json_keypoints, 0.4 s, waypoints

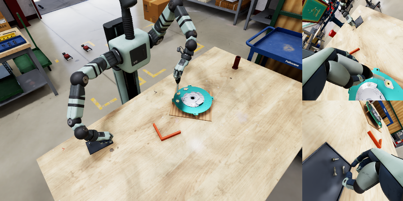R 410 -510 24, 0 0 -100, 30 95 0, 7, tips 14 25 91, 15 54 92, 6 36 62, -8 34 55. L 453 58 218, -1 -3 -100, -15 99 -3, 27, tips 14 -19 104, 21 -58 105, 6 -58 106, -9 -36 47. Base. Camera 1077 -656 983, -55 42 -72, 66 75 -7
{"right": {"points": [410.4, -510.0, 144.3, 406.2, -523.3, 24.4, 414.4, -497.1, 24.3], "thumb": [14.3, 25.2, 90.5], "index": [14.6, 54.2, 91.6], "middle": [5.6, 36.4, 62.2], "ring": [-8.4, 33.6, 55.0]}, "left": {"points": [454.1, 61.5, 338.0, 449.1, 80.9, 217.4, 456.1, 34.7, 218.7], "thumb": [13.7, -18.7, 104.5], "index": [21.2, -58.3, 105.2], "middle": [5.6, -57.9, 105.7], "ring": [-8.5, -36.1, 46.8]}, "base": [0.0, 0.0, 0.000]}

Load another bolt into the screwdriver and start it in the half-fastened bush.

{"right": {"points": [411.8, -509.2, 143.8, 406.2, -522.4, 23.9, 414.7, -496.3, 23.7], "thumb": [14.2, 25.3, 90.5], "index": [14.6, 54.8, 91.7], "middle": [5.6, 36.6, 61.7], "ring": [-8.4, 33.7, 54.6]}, "left": {"points": [457.0, 61.9, 336.0, 453.1, 73.3, 215.6, 457.8, 42.5, 216.5], "thumb": [16.1, -47.9, 93.4], "index": [18.5, -42.7, 100.3], "middle": [5.0, -43.2, 99.8], "ring": [-8.5, -35.2, 47.4]}, "base": [0.2, 0.3, 0.000]}
